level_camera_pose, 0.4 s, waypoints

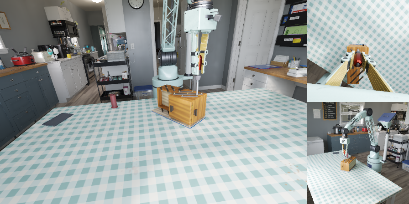R 205 138 695, 1 100 0, -81 1 -59, 27. Base. Camera 430, -2 39 92, 100 6 0
R551535424501600500419501441027 B500500500

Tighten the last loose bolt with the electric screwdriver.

R551536424501600500419501441000
